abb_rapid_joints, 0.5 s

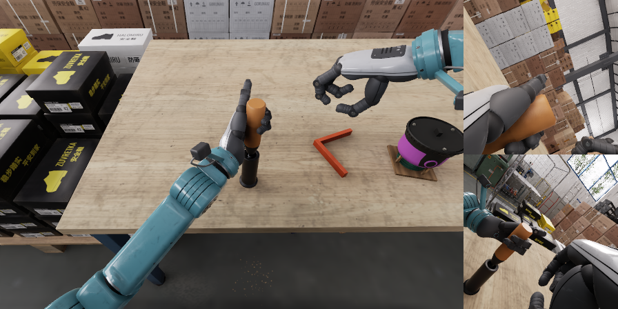R joints 60 44 -21 110 85 -81 -15, 525 -184 234, 13 22 -97, 48 84 26, 4, tips 17 33 107, 18 61 108, 6 44 74. L joints 28 5 -41 106 -3 -13 124, 530 -94 225, 18 -92 34, -98 -16 10, 0, tips 66 -96 78, 20 -28 80, 4 -26 67. Torso joints 214. Base. Head 0 50. Camera 186 0 502, 64 0 -77, 0 -100 0
T_ROB_R: MoveAbsJ [60.2,43.8,-21.3,110.3,84.6,-81.3,-15.1], vmax, fine, tool0;
T_ROB_R: g_MoveTo 4.1;
T_ROB_R: Set_thumb [17.5,33.3,106.6];
T_ROB_R: Set_index [18.0,61.1,107.9];
T_ROB_R: Set_middle [6.2,43.8,74.3];
T_ROB_L: MoveAbsJ [28.0,4.5,-40.5,105.8,-3.3,-12.9,123.6], vmax, fine, tool0;
T_ROB_L: g_MoveTo 0.0;
T_ROB_L: Set_thumb [65.9,-96.0,77.7];
T_ROB_L: Set_index [20.3,-28.3,80.2];
T_ROB_L: Set_middle [4.2,-26.4,67.1];
Set_torso [213.7];
Set_base [0.0,0.0,0.0];
Set_head [0.1,49.9];

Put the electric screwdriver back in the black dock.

T_ROB_R: MoveAbsJ [60.2,43.8,-21.3,110.3,84.6,-81.3,-15.0], vmax, fine, tool0;
T_ROB_R: g_MoveTo 3.6;
T_ROB_R: Set_thumb [17.3,32.7,106.5];
T_ROB_R: Set_index [17.6,61.5,108.6];
T_ROB_R: Set_middle [6.2,44.0,74.5];
T_ROB_L: MoveAbsJ [27.0,4.6,-40.5,104.5,-3.5,-11.0,123.1], vmax, fine, tool0;
T_ROB_L: Set_thumb [64.8,-95.8,79.5];
T_ROB_L: Set_index [21.4,-29.2,69.3];
T_ROB_L: Set_middle [4.7,-30.6,59.6];
